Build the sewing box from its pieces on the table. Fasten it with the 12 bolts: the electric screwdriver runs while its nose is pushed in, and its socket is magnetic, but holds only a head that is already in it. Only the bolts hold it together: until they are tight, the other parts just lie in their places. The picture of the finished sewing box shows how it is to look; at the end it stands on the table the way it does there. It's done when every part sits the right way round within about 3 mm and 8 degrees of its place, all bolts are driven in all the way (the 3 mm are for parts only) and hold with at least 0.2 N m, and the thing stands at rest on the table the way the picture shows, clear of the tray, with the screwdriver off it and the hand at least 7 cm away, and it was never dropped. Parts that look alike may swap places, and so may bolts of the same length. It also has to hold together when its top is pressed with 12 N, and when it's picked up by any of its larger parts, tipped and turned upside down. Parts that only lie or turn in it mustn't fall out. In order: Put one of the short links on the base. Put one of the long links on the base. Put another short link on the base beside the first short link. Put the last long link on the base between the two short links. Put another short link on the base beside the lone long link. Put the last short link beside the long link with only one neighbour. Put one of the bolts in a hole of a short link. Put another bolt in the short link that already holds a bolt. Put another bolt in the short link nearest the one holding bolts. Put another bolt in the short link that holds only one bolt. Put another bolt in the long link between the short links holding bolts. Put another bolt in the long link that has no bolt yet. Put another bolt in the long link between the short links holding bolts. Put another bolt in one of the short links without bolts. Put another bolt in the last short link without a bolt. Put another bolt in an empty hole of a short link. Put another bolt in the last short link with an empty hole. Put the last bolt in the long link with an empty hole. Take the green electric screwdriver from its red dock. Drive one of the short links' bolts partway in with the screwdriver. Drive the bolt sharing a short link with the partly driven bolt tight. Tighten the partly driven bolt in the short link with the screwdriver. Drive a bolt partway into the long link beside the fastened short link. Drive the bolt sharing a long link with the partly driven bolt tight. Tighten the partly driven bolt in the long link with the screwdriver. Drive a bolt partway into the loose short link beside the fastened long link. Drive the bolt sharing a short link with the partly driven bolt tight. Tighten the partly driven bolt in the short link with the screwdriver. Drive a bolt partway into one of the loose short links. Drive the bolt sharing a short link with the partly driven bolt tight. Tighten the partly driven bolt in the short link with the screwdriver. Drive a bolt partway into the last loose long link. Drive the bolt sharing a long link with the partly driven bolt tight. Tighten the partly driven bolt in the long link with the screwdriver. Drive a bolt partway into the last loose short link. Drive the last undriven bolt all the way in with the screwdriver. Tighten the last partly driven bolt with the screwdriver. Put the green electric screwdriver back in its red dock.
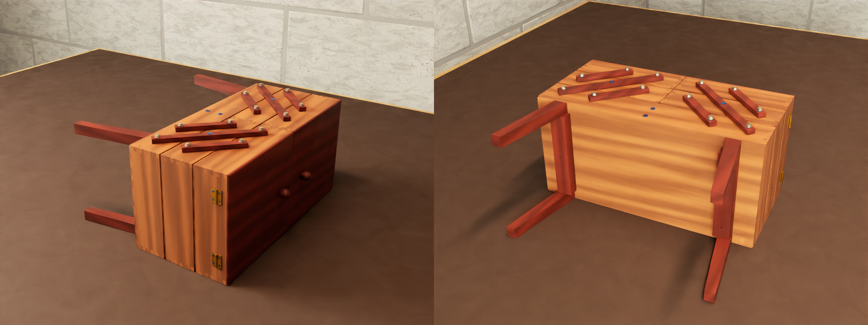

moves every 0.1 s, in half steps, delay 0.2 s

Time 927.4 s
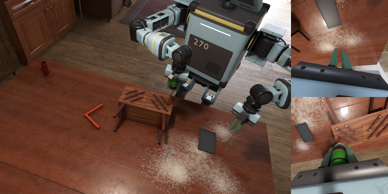C546 R555684446500600501404499529037e505637504 L624694391475594476568499427012e713630411

hold
R500502500
R500496500
hold
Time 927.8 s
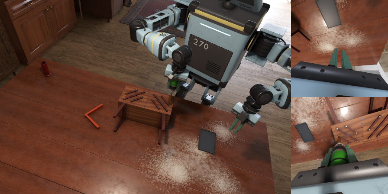C546 R555685446500600501404499529037e505637504 L624694391475594476568499427012e713630411

hold
hold
hold
hold
hold
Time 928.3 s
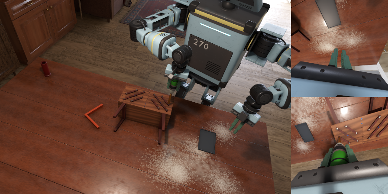C546 R555684446500600501404499529037e505637504 L624694391475594476568499427012e713630411

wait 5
R500506500
R500510500
R500512500
R500510500
hold
R500508500
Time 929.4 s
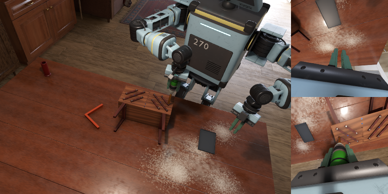C546 R555685446500600501404499529037e505637504 L624694391475594476568499427012e713630411

hold
R500510500
hold
hold
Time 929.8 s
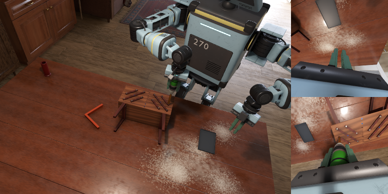C546 R555685446500600501404499529037e505637504 L624694391475594476568499427012e713630411

hold
R500510500
hold
hold
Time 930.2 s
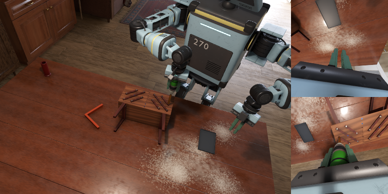C546 R555685446500600501404499529037e505638504 L624694391475594476568499427012e713630411

hold
R500510500
R502512501
hold
